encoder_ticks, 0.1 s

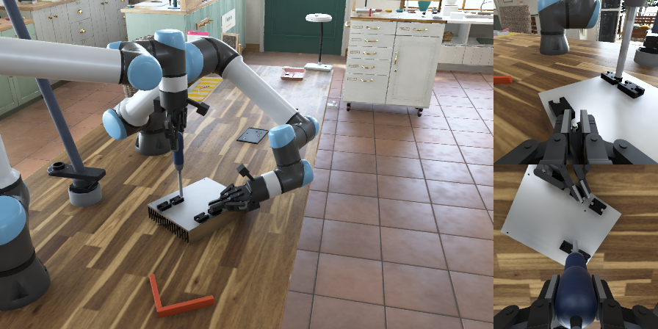R joints 36 -3 104 101 90 36, 353 -41 266, 0 -2 -100, 0 -100 2, 34. L joints 19 51 71 51 42 14, 469 -52 76, -84 -50 -22, -51 86 0, 10. Camera 802 -1122 781, -20 87 -46, 97 22 0
2458,2018,3235,3192,3071,2457,34,2266,2626,2857,2628,2528,2213,10

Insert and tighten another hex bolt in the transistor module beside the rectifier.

2412,2050,3203,3196,3073,2411,24,2256,2619,2855,2624,2540,2216,10
